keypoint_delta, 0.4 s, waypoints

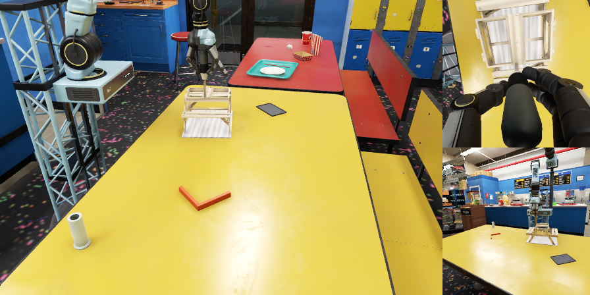R -83 436 1457, 2 100 0, 98 -2 -21, 24, tips 0 -22 175, 30 18 177, 0 25 177, -30 105 172. Base. Camera 729, 0 49 87, 100 1 0

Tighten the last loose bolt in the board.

R500501499513499498484499504t500522491i500482493m500479493r500502498 B500500500
